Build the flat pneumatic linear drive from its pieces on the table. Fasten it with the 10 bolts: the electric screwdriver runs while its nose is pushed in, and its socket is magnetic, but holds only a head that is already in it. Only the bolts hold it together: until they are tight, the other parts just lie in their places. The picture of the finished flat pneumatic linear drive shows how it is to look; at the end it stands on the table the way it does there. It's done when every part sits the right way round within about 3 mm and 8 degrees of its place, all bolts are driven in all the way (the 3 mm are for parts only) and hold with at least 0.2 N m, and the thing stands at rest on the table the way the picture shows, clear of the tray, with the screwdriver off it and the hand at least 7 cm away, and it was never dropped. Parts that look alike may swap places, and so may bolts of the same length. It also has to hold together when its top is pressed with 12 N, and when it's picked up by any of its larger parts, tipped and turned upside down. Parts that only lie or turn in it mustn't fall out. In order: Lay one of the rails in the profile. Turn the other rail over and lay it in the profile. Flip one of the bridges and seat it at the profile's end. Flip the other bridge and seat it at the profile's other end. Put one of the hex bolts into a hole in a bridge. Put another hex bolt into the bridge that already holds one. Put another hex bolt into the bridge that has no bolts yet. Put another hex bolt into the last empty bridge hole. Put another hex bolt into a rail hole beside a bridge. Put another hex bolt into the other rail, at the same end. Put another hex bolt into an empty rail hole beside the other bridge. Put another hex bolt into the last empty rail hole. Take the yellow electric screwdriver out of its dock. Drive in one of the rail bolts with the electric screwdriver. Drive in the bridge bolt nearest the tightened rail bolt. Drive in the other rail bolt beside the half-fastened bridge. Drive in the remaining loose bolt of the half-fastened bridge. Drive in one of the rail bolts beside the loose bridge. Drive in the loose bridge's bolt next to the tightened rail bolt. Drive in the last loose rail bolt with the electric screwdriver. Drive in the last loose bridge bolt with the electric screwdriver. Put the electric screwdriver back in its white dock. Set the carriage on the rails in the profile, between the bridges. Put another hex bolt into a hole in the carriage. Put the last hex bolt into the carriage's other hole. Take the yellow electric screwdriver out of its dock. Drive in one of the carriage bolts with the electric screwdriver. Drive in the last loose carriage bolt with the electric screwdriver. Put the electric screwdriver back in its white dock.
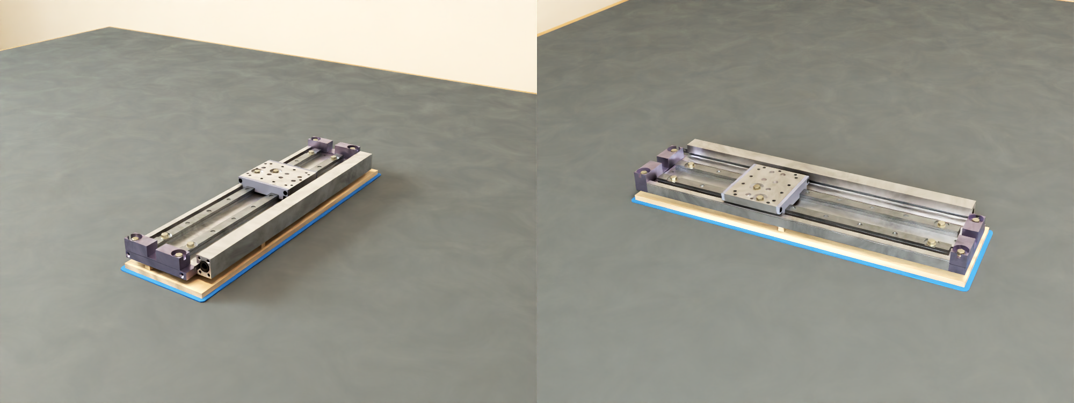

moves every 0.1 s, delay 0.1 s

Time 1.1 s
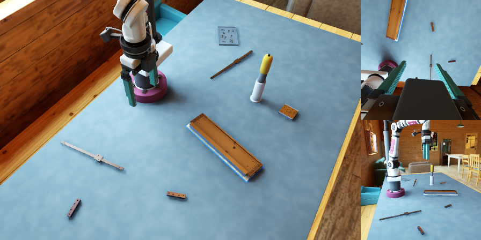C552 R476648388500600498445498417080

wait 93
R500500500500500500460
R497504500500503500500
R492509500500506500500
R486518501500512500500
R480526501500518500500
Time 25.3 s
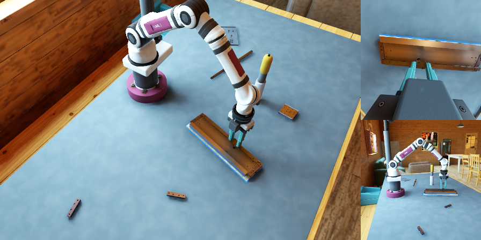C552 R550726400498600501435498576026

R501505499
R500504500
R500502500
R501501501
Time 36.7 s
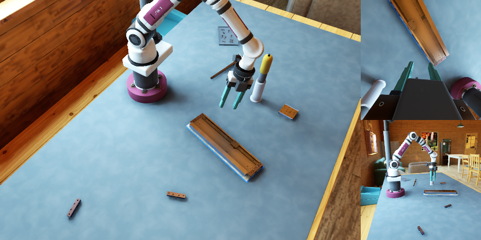C552 R544710432476596484404474488040

R495495526501471510500
R496495526500470510500
R496495524500471511500
R497495523500471511500
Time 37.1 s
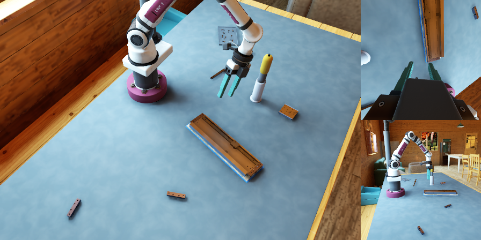C552 R542708441472592474419463454040

R498496523499471511500
R500497522499472511500
R500499522499472511500
R500500521499472512500
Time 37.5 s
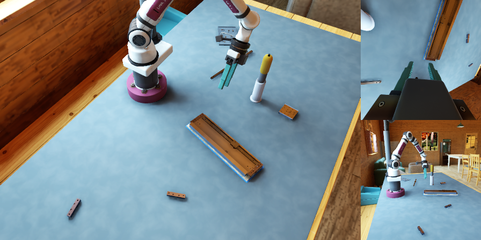C552 R541706451472587460452451427040

R501500521498472512500
R503501522497472512500
R504501522497472512500
R504501522497473512500
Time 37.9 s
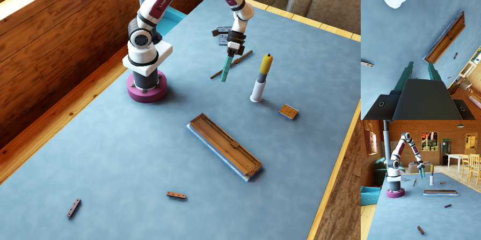C552 R541706460477581446494443418040

R505502522497473512500
R506504522496473512500
R507505522495473512500
R508506522495473513500
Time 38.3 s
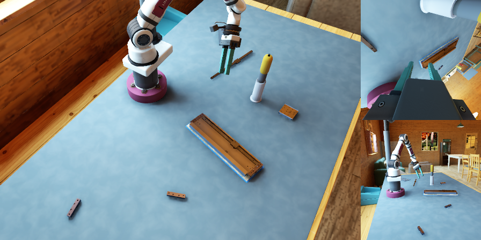C552 R543707469487574434537441428040

R508507522494473513500
R509507523493473512500
R510507524493473512500
R511508526492473513500
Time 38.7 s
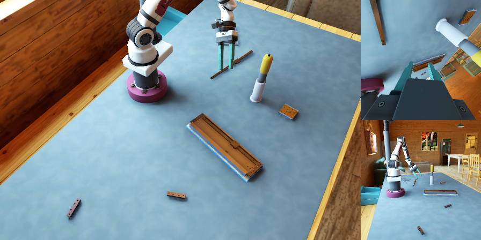C552 R546710479503566425571446455040

R512509527491474512500
R514511528491474511500
R515512528490474512500
R515513530489474512500
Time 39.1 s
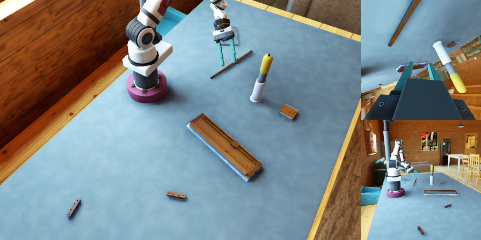C552 R552714491524557421591459498040

R515514532488474511500
R517517534488474510500
R519519536488474510500
R519519535488476509500
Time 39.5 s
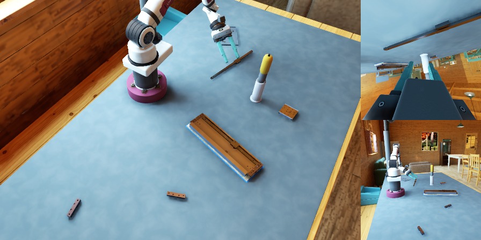C552 R558719503542549423591476534040

R517519532489479507500
R513515525492483505500
R509510517495488503500
R505506510497494502500
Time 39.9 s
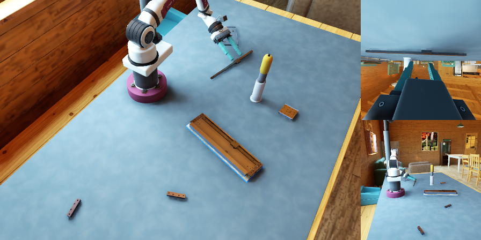C552 R564727516559542431578493562040

hold
hold
hold
hold
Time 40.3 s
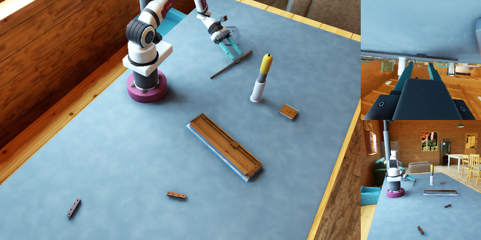C552 R566728519561541433575497566040

hold
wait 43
R500503501
R500506501501499500500
R499509501
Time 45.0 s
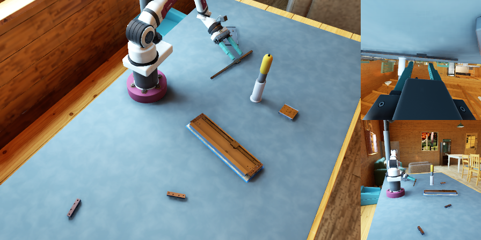C552 R566729519561541433575497566040

R499511501
R499510501
R500507500500500500460
R500504500
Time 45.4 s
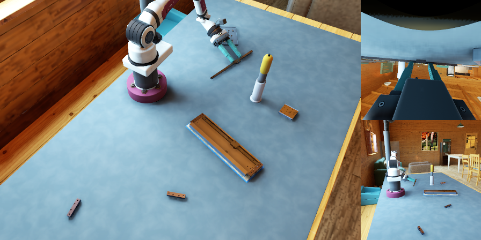C552 R565733519562542433574496567040

hold
hold
hold
hold
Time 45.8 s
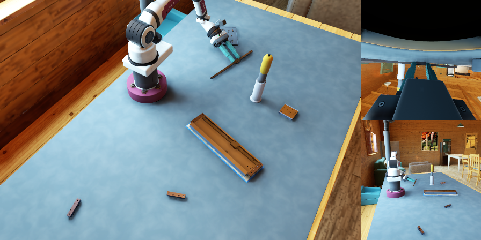C552 R565734519562542433574496567026

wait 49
R500497500
R500494499502500501500
R499491498504500503500
R497490497506501505500
R496492496508502507500
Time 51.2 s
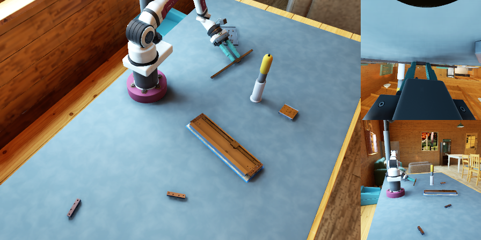C552 R565732519561545435574495567026

R495494495511502510500
R494495494513502511500
R494496494514502512500
R493497494514502512500
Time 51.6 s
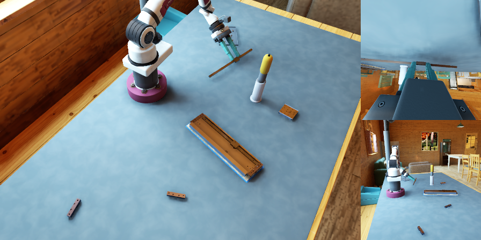C552 R563729517553562442576495565026

R493497495514502512500
R493498495514502512500
R494499495515501511500
R493498495515501511500
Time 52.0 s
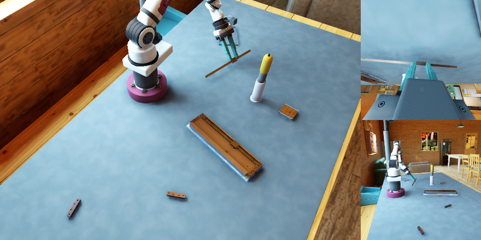C552 R560728514539581456579495561026

R492498495515502511500
R492498495515502512500
R492498495514502511500
R492498496515502511500
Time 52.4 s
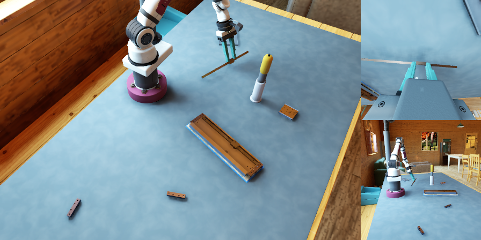C552 R557728512525594475581494559026

R493499496515502511500
R493499496515501511500
R493500496515501510500
R493500496515502510500
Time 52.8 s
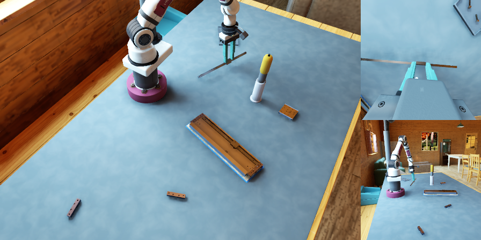C552 R554727511509600496583495555026

R493501496516502511500
R493501496516501510500
R494501497516501509500
R494502497514501509500
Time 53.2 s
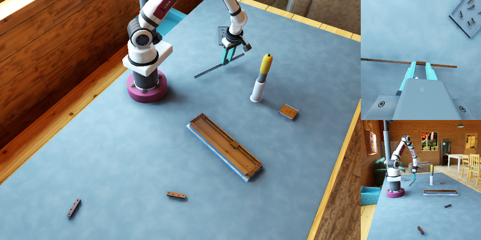C552 R551728509494598519585495552026

R495504498512501508500
R496506498509501505500
R498507499506500503500
R498507499503500502500
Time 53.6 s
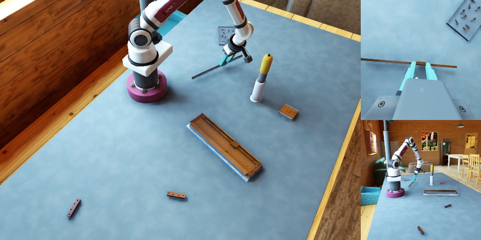C552 R549729508485592536587495550026

R499506499
hold
R500502500
hold
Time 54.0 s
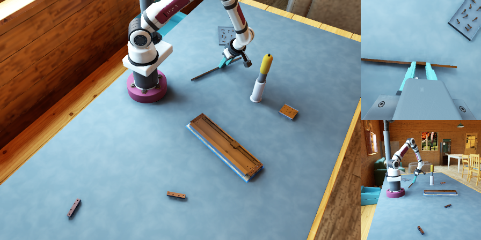C552 R549732508483591539587495550026

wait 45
R500500500500500500515
R500500500500500500512
hold
hold
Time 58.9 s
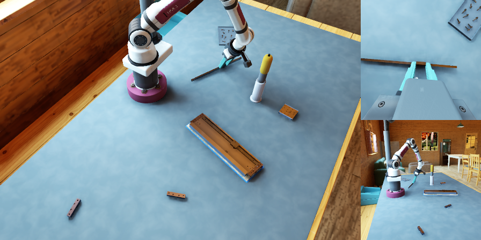C552 R549732508483591539587495550030

hold
R500497500
R500493500499500500500
R500490500496500498500
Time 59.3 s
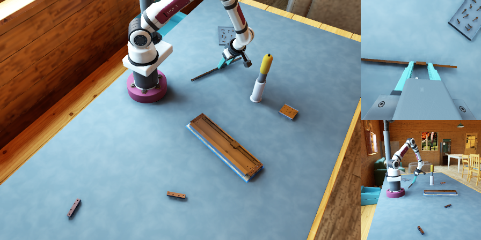C552 R549731508483591538587495550038

R500490500492500495505
R499492500486500492500
R499495500481501490500
R499498501478501488500
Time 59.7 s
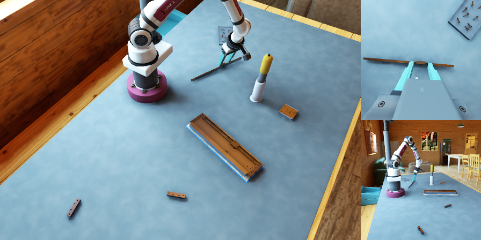C552 R549728508490596528586495550042

R499499501477501486497
R500499502476501486500
R500499502476501486500
R500499501476501485500
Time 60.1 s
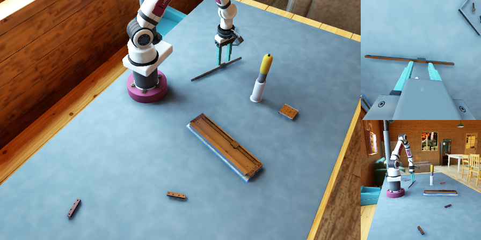C552 R548727508508600495586495551040

R500499501476502485500
R501499501475502485500
R501499501476501485500
R501500501479500487500
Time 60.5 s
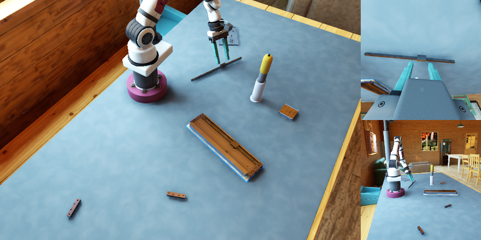C552 R548727509528588461586495551040

R500500502483500489500
R500501501489501492500
R500502501493501496500
hold
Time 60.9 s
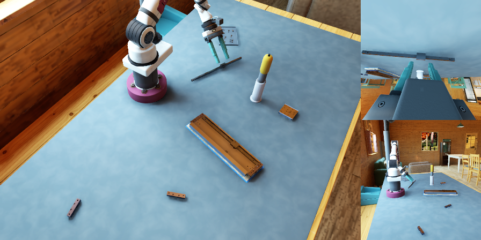C552 R548727509541570441585494552040

R500501500499499499500
hold
R499500500500500500500
hold
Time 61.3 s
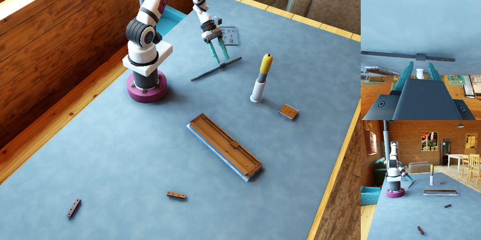C552 R548727509542567439585494552040

R500500500
hold
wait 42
R500501500
R500503501
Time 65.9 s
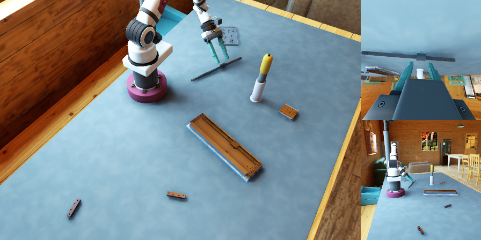C552 R548727509542567439585494552040

R500507501
R500510500
R500512500
R500510501
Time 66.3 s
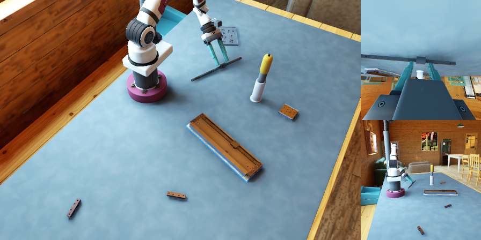C552 R548730510542567439585494552040

R500506501500500501460
R500502500
hold
hold
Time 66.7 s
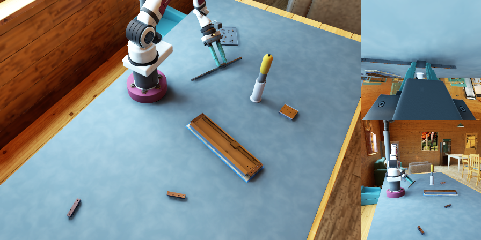C552 R548732510541568439585495552026

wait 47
R500498500
R499494499
R499489496501501500500
R498483491503503501500
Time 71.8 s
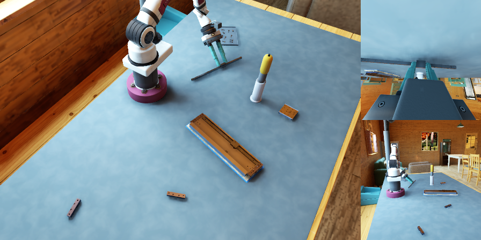C552 R548731509541568439585495552026

R496482482506507503500
R493483471509510505500
R490486462512512506500
R488489455515515507500
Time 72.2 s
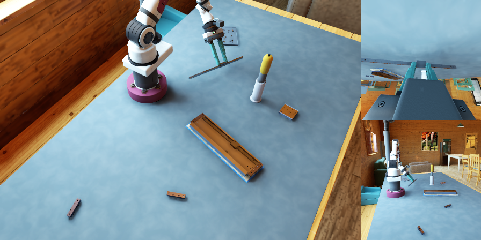C552 R546725502533575443590494544026

R488492451517517507500
R489493451517517505500
R490494452517516504500
R490496453517516503500
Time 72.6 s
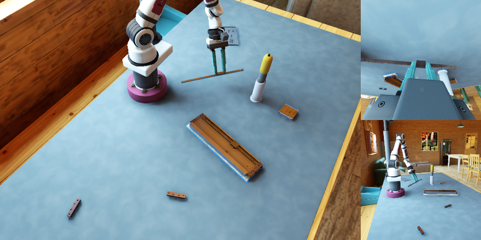C552 R541721483514590458598494521026

R492497453517516502500
R494497453517516501500
R495498452517517500500
R497498452517517499500
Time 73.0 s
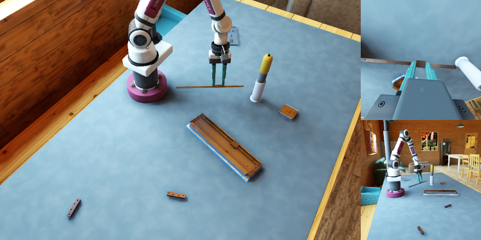C552 R538720461504599485600495494026

R500498452517516498500
R503499453517516497500
R504499453517516495500
R506499452516516494500
